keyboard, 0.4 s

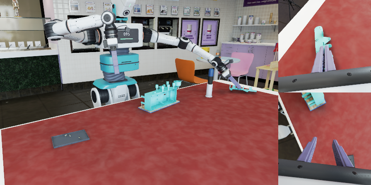R -118 200 1031, 10 99 4, 13 2 -99, 50. L 761 418 1474, 67 71 -23, -37 4 -93, 3. Base. Camera 462, 0 30 95, 100 1 0

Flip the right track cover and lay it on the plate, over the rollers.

R> d79 r19 w53 i6 q8 l21 L> a14 r68 s6 k4 q1 j6 x3
